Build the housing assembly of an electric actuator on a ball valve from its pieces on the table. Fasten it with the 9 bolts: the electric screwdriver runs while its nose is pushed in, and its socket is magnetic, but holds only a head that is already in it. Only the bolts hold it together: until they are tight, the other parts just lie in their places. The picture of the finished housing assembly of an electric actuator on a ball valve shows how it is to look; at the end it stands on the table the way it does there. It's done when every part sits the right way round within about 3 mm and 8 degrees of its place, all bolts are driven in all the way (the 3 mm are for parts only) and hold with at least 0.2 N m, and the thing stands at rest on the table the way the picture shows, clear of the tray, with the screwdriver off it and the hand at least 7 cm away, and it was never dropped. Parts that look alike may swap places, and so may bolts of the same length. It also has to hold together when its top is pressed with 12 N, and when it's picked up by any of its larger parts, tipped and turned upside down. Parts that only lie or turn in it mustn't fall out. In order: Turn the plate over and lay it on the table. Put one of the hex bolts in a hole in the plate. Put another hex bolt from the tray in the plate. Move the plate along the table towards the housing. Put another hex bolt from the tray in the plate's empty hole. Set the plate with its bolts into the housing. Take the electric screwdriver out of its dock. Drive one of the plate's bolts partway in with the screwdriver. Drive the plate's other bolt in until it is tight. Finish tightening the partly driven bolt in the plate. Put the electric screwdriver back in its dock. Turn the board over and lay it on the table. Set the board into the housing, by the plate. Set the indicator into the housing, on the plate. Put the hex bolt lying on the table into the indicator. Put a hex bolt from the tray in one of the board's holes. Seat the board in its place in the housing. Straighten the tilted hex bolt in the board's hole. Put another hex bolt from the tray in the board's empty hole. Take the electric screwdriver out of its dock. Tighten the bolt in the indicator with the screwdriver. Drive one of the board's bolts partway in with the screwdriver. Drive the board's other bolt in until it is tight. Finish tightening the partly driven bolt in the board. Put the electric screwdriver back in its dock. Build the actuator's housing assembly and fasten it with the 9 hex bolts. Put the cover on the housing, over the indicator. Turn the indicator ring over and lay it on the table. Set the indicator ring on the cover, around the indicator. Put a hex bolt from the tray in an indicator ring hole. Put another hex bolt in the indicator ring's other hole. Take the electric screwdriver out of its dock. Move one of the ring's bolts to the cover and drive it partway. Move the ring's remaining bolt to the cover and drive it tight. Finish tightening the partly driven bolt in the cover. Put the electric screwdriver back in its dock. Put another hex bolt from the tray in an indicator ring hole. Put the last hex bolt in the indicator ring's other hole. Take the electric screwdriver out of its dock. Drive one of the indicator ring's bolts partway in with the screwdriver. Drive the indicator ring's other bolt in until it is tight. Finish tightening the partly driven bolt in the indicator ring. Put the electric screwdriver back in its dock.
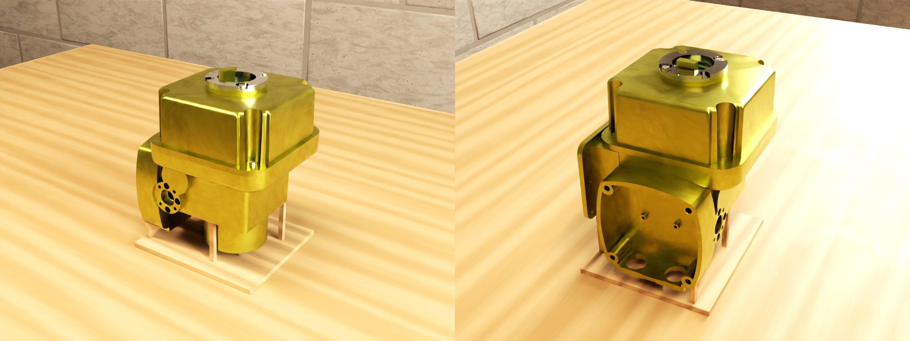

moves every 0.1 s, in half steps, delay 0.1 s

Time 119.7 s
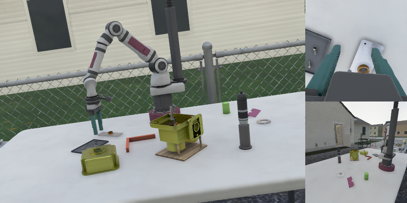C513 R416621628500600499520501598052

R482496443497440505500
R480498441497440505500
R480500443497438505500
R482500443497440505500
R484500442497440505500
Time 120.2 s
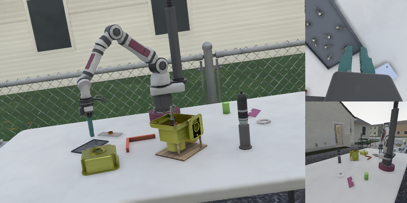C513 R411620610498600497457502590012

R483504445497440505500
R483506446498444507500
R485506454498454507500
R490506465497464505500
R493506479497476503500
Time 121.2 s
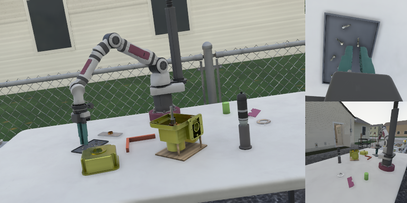C513 R406622594495600492413500550012

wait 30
R500502500500498500500
R498508500498492500500
R497514503498488500500
R497514503
R498512500
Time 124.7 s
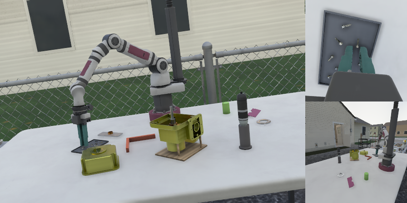C513 R406624594496600491411500545012

R500510500
R500506500
hold
R500500500500500500488
hold
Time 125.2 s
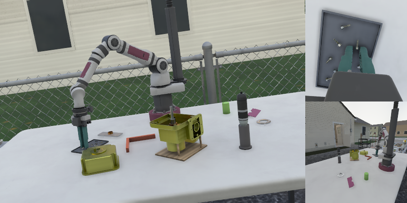C513 R406626594496600491411500545012

hold
hold
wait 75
R500496500498500499500
R502490501498504499500
R508482506495512497500
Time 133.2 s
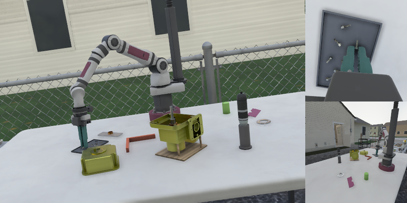C513 R406625594496599490411501546006

R513476509488522495500
R520476514483532490500
R525476517480540486500
R525482519477546483500
R527488520476550479500
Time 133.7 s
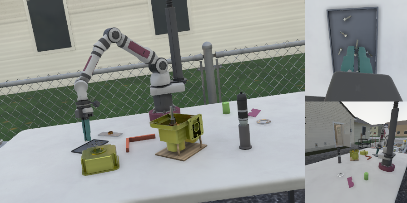C513 R411618598500597475432518571006

R527492520476550475500
R527494520476550475500
R527494520475548473500
R527494520477548471500
R529498518478546466500
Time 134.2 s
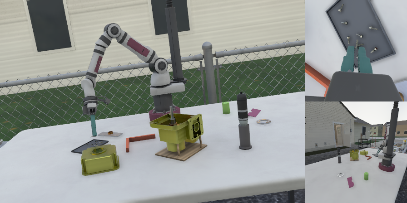C513 R419616604505587452479548585006

R529500520478544466500
R528498522477544464500
R530496524479542462500
R530498524478540460500
R530500524478538458500
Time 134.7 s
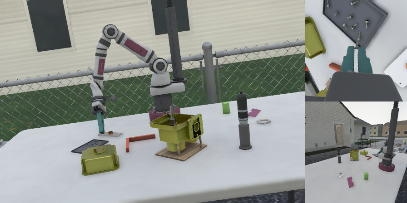C513 R426615609508574434528562573006

R530502522480536458500
R530504522479534456500
R530502524479532454500
R528502524480530451500
R528502522480528451500
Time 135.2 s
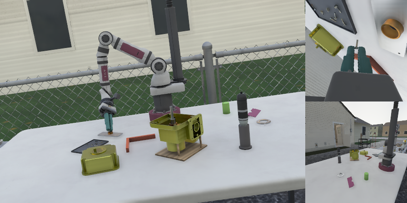C513 R434616616510553416577549540006

R528504522480526449500
R528504524480524449500
R526506525482520449500
R522506522483516455500
R518506516487512464500
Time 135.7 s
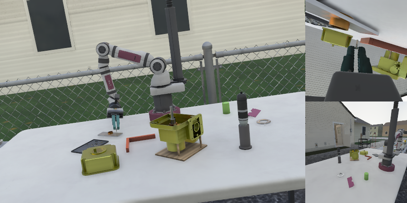C513 R441617622511533406598515516006

R513506511492508475500
R508506508494504485500
hold
hold
hold
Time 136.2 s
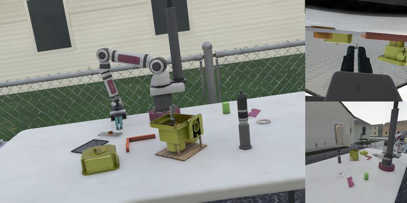C513 R444618625510525404599499511006

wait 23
R502502501498500500500
R505504503494500501500
R505506503494500501500
R502508501
R500508500
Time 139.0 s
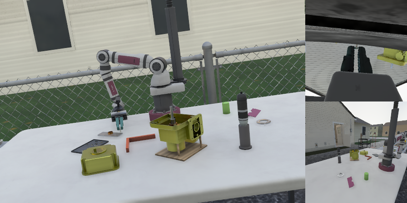C513 R444619625510522403599501510006

hold
hold
hold
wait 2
R500502500
R500504500
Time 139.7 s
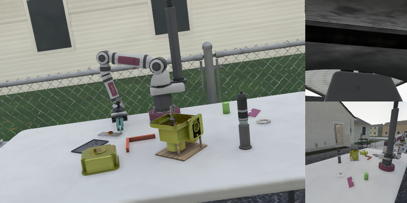C513 R444620625510522403599501510006

R500506500
R500506500
R500506500
hold
R500502500
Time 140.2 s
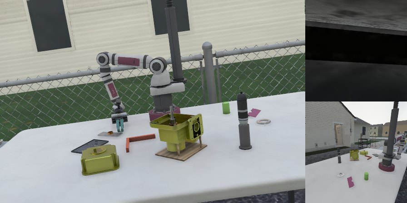C513 R444621625510522403599501510006

hold
hold
hold
hold
R500500500500500500514
R500500500500500500504
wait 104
R500494502
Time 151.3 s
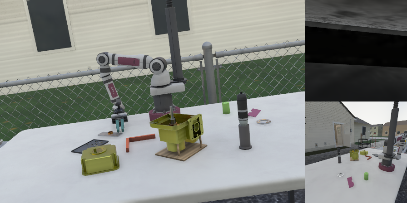C513 R444621625510522403599501510010

R500490500
R499484496501494504500
R496476493501488512500
R493474487501478520500
R492476483502470526500
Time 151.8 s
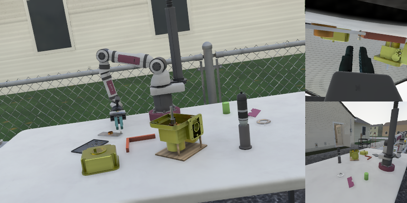C513 R444616624517525405598509520010

R489480480502462534500
R486486477502456541504
R484492475502454541500
R484496477500454541500
R484498477498454542497
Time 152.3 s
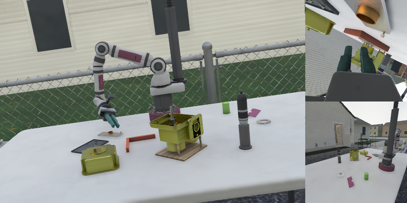C513 R440613617543538418572541557014

R482500478498454542500
R481502480497454540500
R481502480497452540500
R481504480495452540500
R479504480495454538500
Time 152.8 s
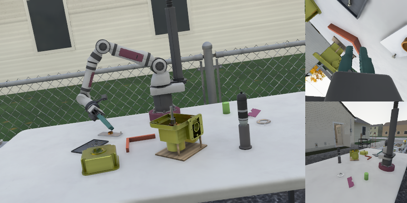C513 R436613612558554439525560576011

R479504480495452538500
R478506478495452538500
R478506478493452539500
R476504479493450539500
R474506479492450537500
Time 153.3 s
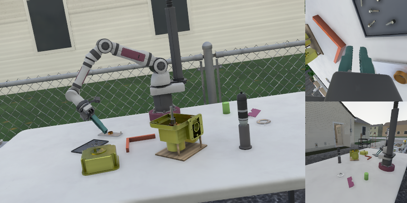C513 R429615606557574465460562567011

R472508478492450535500
R473508480492450537500
R474506479492450537500
R472506478492450535500
R472506476494450534500
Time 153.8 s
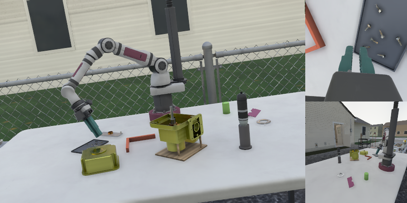C513 R423617601544588482420547536011

R471508474492448535500
R473508474492448535500
R472510476492450535500
R472510476494452534500
R476510477495456530500
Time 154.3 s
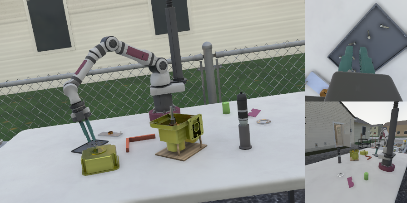C513 R414620593517598492403516483011

R479508482494464526500
R485506487496476517500
R492506492498484511500
hold
hold
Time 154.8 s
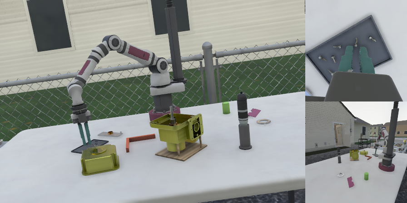C513 R411621590505600491408501462011

hold
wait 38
R500504500499500502500
R500512500499498502500
R500516502499498502500
R500514502
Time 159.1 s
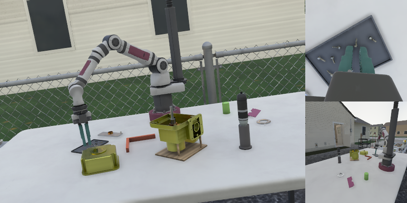C513 R411623590504599490408500461011

R500510500
R500508500
R500506500
hold
R500500500500500500489
